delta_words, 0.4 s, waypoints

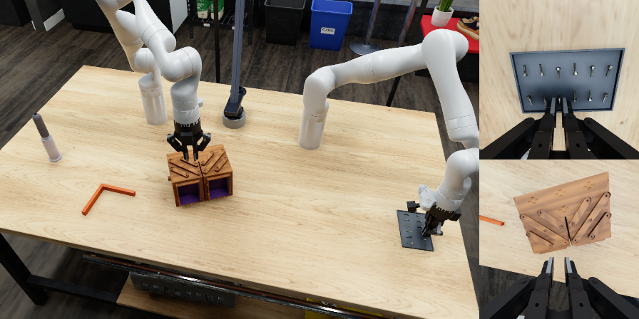R -141 811 840, 0 100 0, 100 0 4, 17. L 614 1018 709, 0 100 0, 20 0 98, 8. Camera 1046, 1 70 71, 100 -1 0

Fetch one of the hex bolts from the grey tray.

R down 1 tipaway 0 L down 3 close 3
